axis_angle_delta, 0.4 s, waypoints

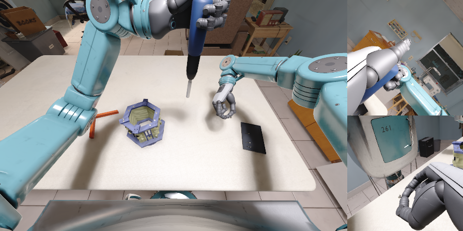R 418 -217 144, -72 -35 -59, -45 89 3, 0, tips 18 40 105, 19 53 107, 7 45 63. L 387 -79 461, -77 -63 1, -63 77 1, 0, tips 66 -95 80, 22 -46 80, 5 -40 76. Base. Head 0 55. Camera 168 0 523, 57 0 -82, 0 -100 0

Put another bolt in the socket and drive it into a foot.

right position: 0.4 3.9 1.9; rotation: -0.11 0.42 -0.90 27.8; thumb: 0.0 0.3 -0.1; index: 0.1 -0.3 -0.1; middle: 0.0 0.0 0.0
left position: 0.0 0.0 0.1; rotation: -0.02 -1.00 -0.07 0.5; thumb: -0.2 -0.1 0.0; index: 0.0 0.0 -0.4; middle: 0.0 -0.1 -0.5
